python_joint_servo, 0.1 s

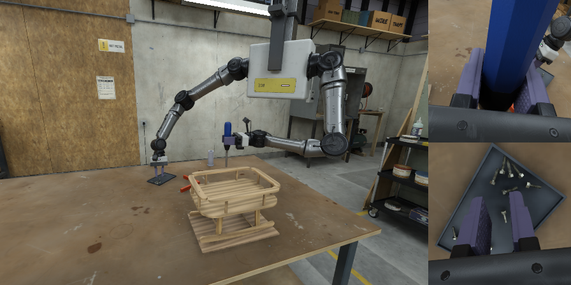R joints 27 59 -73 62 107 -30 113, 401 -519 40, 24 24 -94, 72 -69 0, 22. L joints 24 16 -90 109 -64 -43 -93, 311 -148 285, 67 -74 0, -74 -67 0, 32. Torso joints 542. Base. Camera 1157 301 519, -83 -50 -25, -52 85 3
right.servo_j([0.469, 1.027, -1.275, 1.076, 1.875, -0.525, 1.977])
right.gripper.move(0.022)
left.servo_j([0.414, 0.280, -1.571, 1.894, -1.117, -0.750, -1.626])
left.gripper.move(0.032)
torso.move(0.542)
base.move(0.000, 0.000, 0.000)

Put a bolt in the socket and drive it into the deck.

right.servo_j([0.565, 1.031, -1.409, 1.104, 1.667, -0.568, 2.230])
left.servo_j([0.413, 0.279, -1.570, 1.894, -1.119, -0.750, -1.625])
left.gripper.move(0.020)
